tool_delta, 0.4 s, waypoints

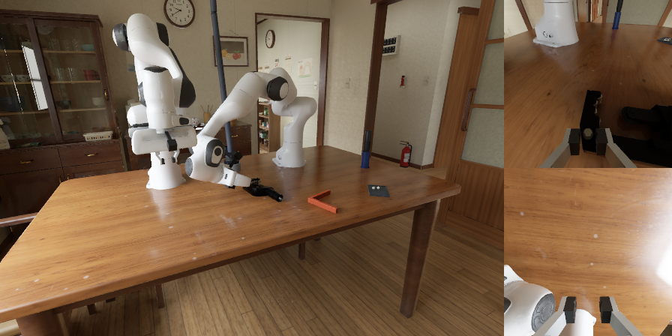R -283 228 840, 0 100 1, -88 1 -48, 26. L -50 407 1134, 72 40 57, 62 0 -79, 17. Camera 1218, -1 30 95, 100 3 0

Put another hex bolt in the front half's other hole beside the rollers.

R500500500 L521506498505498498500
